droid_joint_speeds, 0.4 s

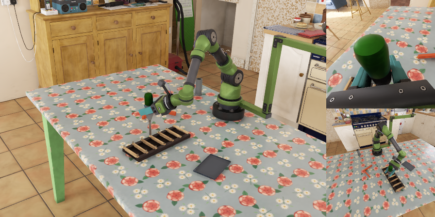R joints -2 38 23 98 -111 90 -80, 514 -22 153, 42 -78 -47, -86 -50 6, 42. Camera 1245 1129 814, -53 -73 -43, -82 58 2

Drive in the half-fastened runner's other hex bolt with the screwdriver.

[0.00, 0.01, 0.00, 0.00, -0.01, 0.00, 0.01, 0.65]
